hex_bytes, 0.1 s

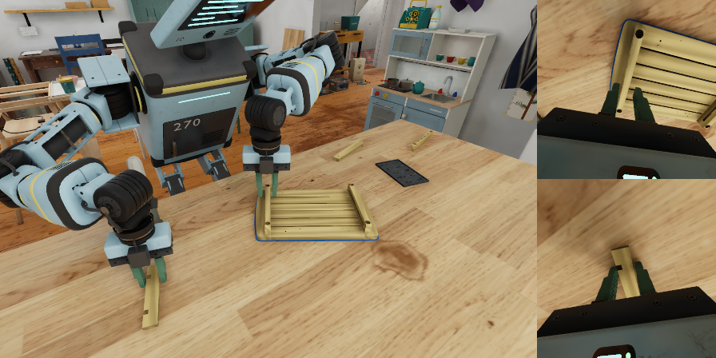R -249 492 380, 1 100 -5, 96 0 28, 31. L -8 423 592, 0 100 -2, 100 0 0, 25. Base. Camera 506, -1 55 84, 100 1 0

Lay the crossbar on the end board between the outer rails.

800800800800800800DFB800800800800800800C5D800800800
